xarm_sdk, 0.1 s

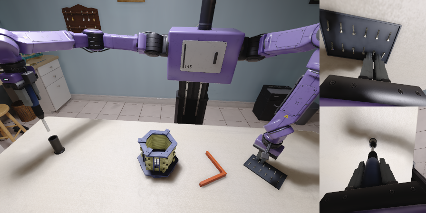R 454 -667 302, 0 0 -100, -100 -7 0, 35. L 365 314 21, -10 9 -99, -69 -73 0, 9. Base. Camera 889 -95 620, -82 -12 -56, -15 99 1
right.set_servo_cartesian([453.7, -666.8, 302.0, -179.8, 0.2, -85.8])
right.set_gripper_position(313)
left.set_servo_cartesian([365.0, 314.0, 21.2, 179.7, 8.1, -43.4])
left.set_gripper_position(79)
base.move(0.0, 0.0, 0.0)

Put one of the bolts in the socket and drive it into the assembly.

right.set_servo_cartesian([453.4, -666.5, 303.4, -179.9, 0.1, -85.9])
right.set_gripper_position(223)
left.set_servo_cartesian([365.0, 313.9, 15.8, 179.8, 8.0, -43.7])
left.set_gripper_position(85)
